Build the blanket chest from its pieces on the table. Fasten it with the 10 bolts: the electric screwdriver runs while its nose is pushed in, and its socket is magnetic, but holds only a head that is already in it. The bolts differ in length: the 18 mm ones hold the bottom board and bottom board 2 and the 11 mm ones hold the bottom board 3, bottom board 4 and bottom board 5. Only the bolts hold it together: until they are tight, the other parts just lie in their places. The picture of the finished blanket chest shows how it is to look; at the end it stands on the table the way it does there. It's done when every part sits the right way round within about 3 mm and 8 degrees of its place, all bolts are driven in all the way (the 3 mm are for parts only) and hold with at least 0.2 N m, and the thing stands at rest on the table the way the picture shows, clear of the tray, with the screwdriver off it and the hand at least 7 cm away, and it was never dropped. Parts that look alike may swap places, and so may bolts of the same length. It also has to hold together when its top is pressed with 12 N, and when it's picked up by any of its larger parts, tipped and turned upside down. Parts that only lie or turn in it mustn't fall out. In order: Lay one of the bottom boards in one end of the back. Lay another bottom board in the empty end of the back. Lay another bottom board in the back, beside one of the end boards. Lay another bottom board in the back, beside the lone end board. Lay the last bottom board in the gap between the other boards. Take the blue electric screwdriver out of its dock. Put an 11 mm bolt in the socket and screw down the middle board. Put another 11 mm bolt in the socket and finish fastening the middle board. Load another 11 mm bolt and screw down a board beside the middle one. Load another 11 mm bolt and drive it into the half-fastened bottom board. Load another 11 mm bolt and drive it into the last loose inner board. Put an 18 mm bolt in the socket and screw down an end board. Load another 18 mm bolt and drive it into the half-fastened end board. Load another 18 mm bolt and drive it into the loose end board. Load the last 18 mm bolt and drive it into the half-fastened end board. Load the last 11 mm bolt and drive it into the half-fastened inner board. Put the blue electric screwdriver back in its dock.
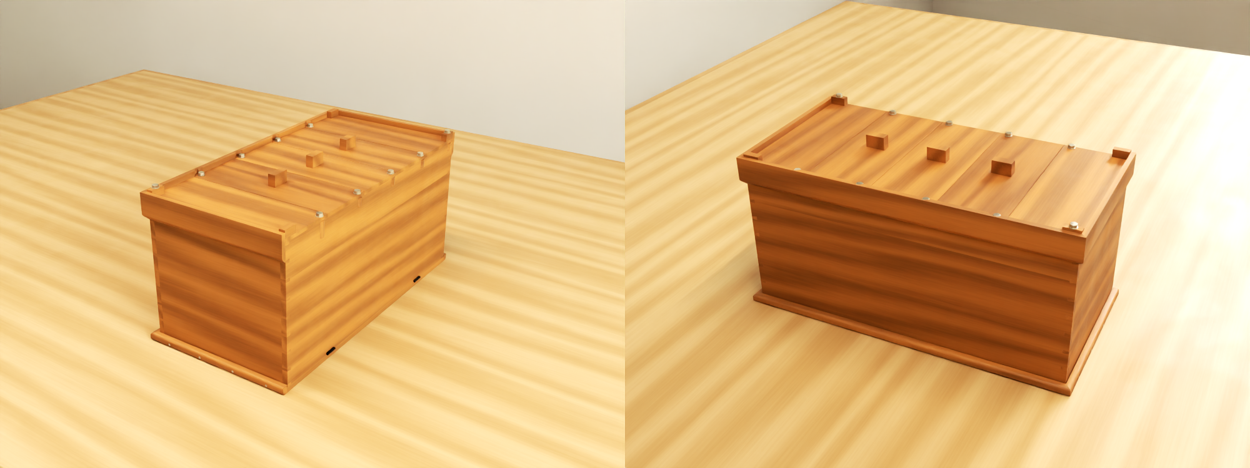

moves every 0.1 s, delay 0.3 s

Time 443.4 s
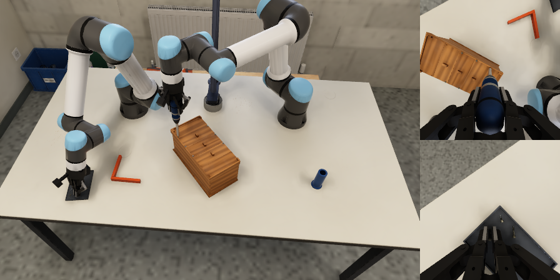C552 R358797409478594473423501564007 L466722460499600498411500545034

L500499500
L500498500
hold
L500499500
L500500501
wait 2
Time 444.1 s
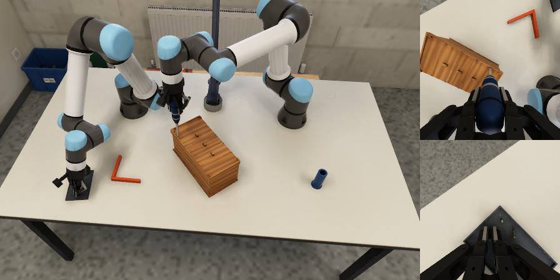C552 R358797409478594473423501564007 L466722460499600499411500545034

L499499500
L499500499
L500500499
L502499499
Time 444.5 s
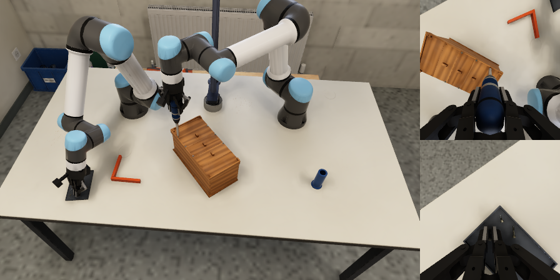C552 R358797409478594473423501564007 L466722461499600498411500545034

hold
hold
L500500501
L499500501
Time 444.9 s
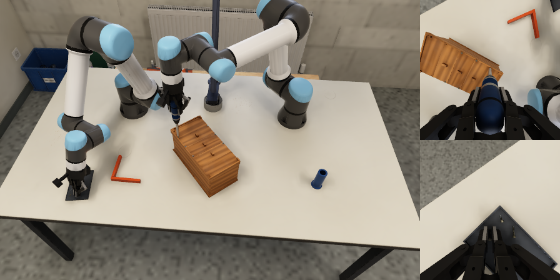C552 R358797409478594473423501564007 L466722460499600499411500545034

L499500500
hold
hold
hold
